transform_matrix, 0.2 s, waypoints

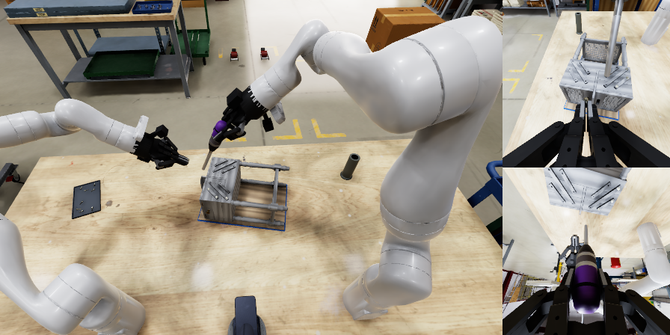R 430 40 356, -1 71 -70, -100 -2 -1, 33. L 469 186 204, 0 -79 -62, -100 0 0, 1. Camera -84 -5 821, 63 -4 -77, -7 -100 0
right matrix: 0.022 -1.000 -0.006 0.430 -0.700 -0.020 0.714 0.040 -0.714 -0.011 -0.700 0.356; gripper: 0.033
left matrix: 0.004 -1.000 -0.002 0.469 -0.619 -0.001 -0.785 0.186 0.785 0.004 -0.619 0.204; gripper: 0.001

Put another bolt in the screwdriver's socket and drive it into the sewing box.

right matrix: 0.094 -0.995 -0.035 0.454 -0.591 -0.085 0.802 0.041 -0.801 -0.055 -0.596 0.360; gripper: 0.022
left matrix: 0.004 -1.000 -0.004 0.469 -0.618 0.001 -0.786 0.186 0.786 0.005 -0.618 0.204; gripper: 0.000
